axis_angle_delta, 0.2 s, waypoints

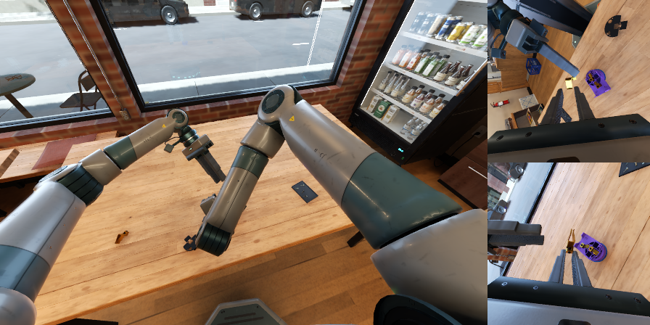R 512 29 173, 77 -5 -64, -60 -41 -69, 16. L 573 27 236, -50 -50 -71, 37 61 -70, 28. Base. Camera 136 -8 778, 68 -9 -73, -13 -99 0

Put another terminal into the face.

right position: 0.5 -0.2 -0.3; rotation: 0.77 0.01 -0.63 12.4; gripper: 0.0
left position: -0.1 0.0 -0.1; rotation: -0.99 0.11 -0.04 0.3
base: 0.0 0.1 0.0
